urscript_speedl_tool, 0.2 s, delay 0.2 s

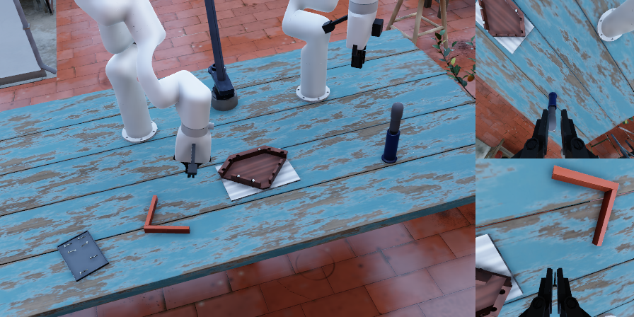R -212 1012 1095, -19 98 -1, -98 -19 -4, 6. L 289 775 1269, 1 100 0, 43 0 90, 17. Camera 1113, -5 67 74, 100 7 0

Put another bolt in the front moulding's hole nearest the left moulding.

speedl(in_tool([-0.107, -0.186, -0.016, 0.18, -0.51, -0.48]), a=5) # right
rq_move(255) # right
speedl(in_tool([0.000, 0.000, 0.000, 0.00, 0.00, 0.00]), a=5) # left
rq_move(205) # left
